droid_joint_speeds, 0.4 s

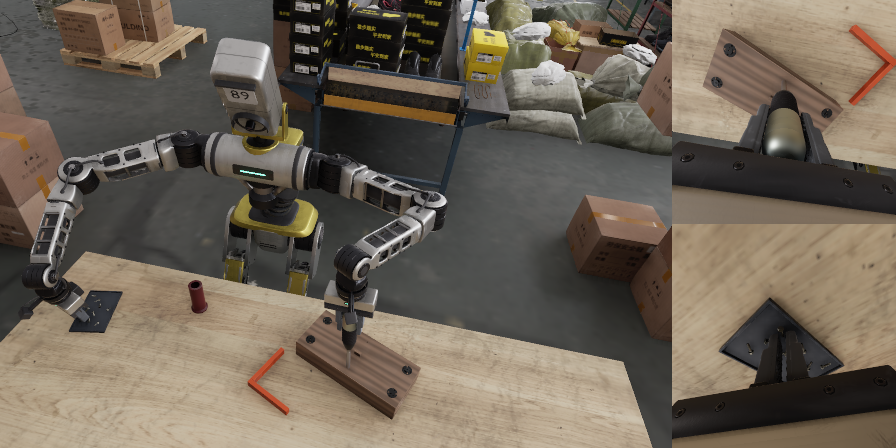R joints 82 57 -109 70 -79 75 29, 442 -411 20, -20 7 -98, -33 -95 0, 7. L joints 105 65 -99 100 -87 95 31, 440 348 227, 2 7 -100, -7 -100 -7, 36. Torso joints 387. Base. Camera 1074 384 1077, -75 -11 -65, -20 98 7

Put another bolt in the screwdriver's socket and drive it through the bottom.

[-0.02, -0.02, 0.00, -0.03, 0.01, -0.02, -0.01, 0.98, 0.01, -0.27, -0.09, 0.29, -0.29, 0.16, 0.52, 0.77, 0.000, 0.000, 0.000, 0.000]
